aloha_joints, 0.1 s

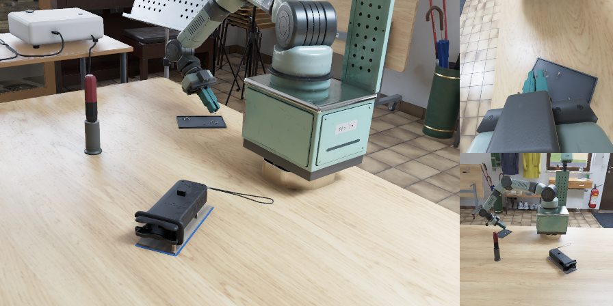R joints 110 78 30 76 -32 87 -163, -40 -417 806, -7 77 -64, 100 7 -2, 6. Camera 1019 914 1405, -59 -70 -40, -78 63 6
[1.926, 1.365, 0.522, 1.321, -0.553, 1.526, -2.848, 0.07]

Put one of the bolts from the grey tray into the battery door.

[1.873, 1.293, 0.528, 1.395, -0.541, 1.508, -2.762, 0.00]
